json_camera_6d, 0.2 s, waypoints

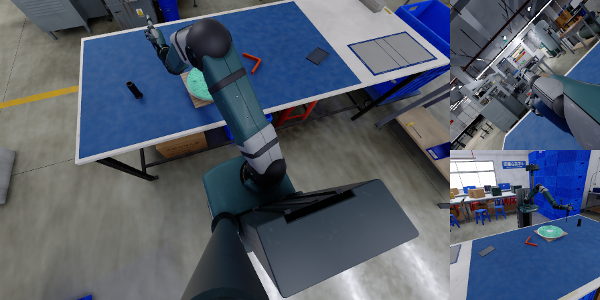R -371 -506 659, -96 -25 10, 27 -90 35, 0, tips 65 95 80, 22 47 79, 5 47 79. Base. Camera 725, 0 -36 -93
{"arm": {"position": [-0.371, -0.506, 0.659], "rotation": [-0.005, -0.363, -0.932, 0.272, -0.897, 0.349], "gripper": 0.000, "thumb": [0.065, 0.095, 0.080], "index": [0.022, 0.047, 0.079], "middle": [0.005, 0.047, 0.079]}, "base": [0.000, 0.000, 0.000]}

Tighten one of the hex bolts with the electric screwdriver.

{"arm": {"position": [-0.323, -0.516, 0.666], "rotation": [-0.005, -0.364, -0.932, 0.330, -0.880, 0.342], "gripper": 0.000, "thumb": [0.063, 0.096, 0.080], "index": [0.023, 0.047, 0.074], "middle": [0.005, 0.046, 0.073]}, "base": [0.000, 0.000, 0.000]}
